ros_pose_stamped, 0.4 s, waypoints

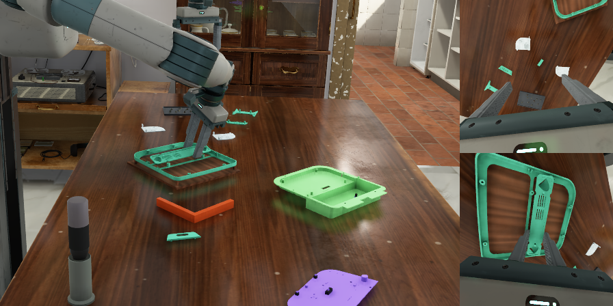R 456 -11 48, -24 28 -93, -59 72 37, 35. L 455 330 231, 0 -1 -100, -87 -49 0, 128. Base. Camera 487 -1757 654, 4 94 -33, 100 -3 4
right_pose: {position: {x: 0.4558, y: -0.0105, z: 0.0479}, orientation: {x: 0.332, y: -0.924, z: -0.177, w: 0.065}}
right_gripper: {position: 0.0348}
left_pose: {position: {x: 0.4546, y: 0.3297, z: 0.2314}, orientation: {x: 0.864, y: -0.503, z: 0.001, w: 0.003}}
left_gripper: {position: 0.1280}
base: {forward: 0.0000, left: 0.0000, turn_left: 0.000}

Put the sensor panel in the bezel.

right_pose: {position: {x: 0.4562, y: -0.0114, z: 0.0419}, orientation: {x: 0.332, y: -0.924, z: -0.177, w: 0.065}}
right_gripper: {position: 0.0288}
left_pose: {position: {x: 0.4546, y: 0.3302, z: 0.2312}, orientation: {x: 0.864, y: -0.503, z: 0.000, w: 0.002}}
base: {forward: 0.0001, left: -0.0002, turn_left: 0.000}
